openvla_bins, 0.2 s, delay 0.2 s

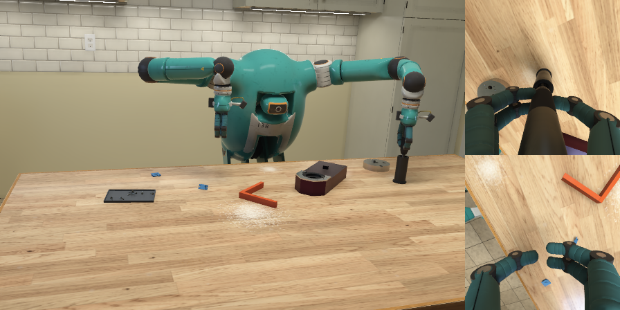R -38 -62 1558, -3 96 28, -5 28 -96, 10, tips 0 -14 130, 12 13 131, -12 13 131. L 607 -23 1609, -2 95 31, -19 30 -94, 19, tips 0 21 129, 12 -17 130, -12 -15 130. Base. Camera 527, 4 -96 -28

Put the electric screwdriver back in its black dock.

128 128 128 128 128 128 21 128 128 128 128 128 128 128 128 128 127 131 129 123 128 128 8 128 128 128 128 128 128 128 128 128 128 128 128
